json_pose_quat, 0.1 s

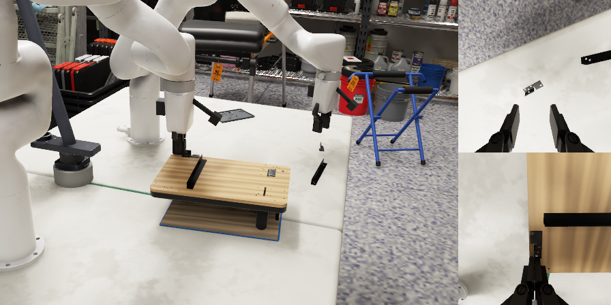R 278 57 124, 1 0 -100, 10 -100 0, 1. L 611 476 88, 0 -1 -100, -36 -93 0, 45. Camera 670 -1010 610, -22 89 -40, 96 26 5
{"right": {"position": [0.278, 0.057, 0.124], "rotation": [0.000, -0.999, -0.049, -0.006], "gripper": 0.001}, "left": {"position": [0.611, 0.476, 0.088], "rotation": [0.003, 0.984, -0.181, 0.001], "gripper": 0.045}}

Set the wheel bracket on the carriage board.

{"right": {"position": [0.278, 0.056, 0.122], "rotation": [0.002, -0.999, -0.051, -0.004], "gripper": 0.000}}
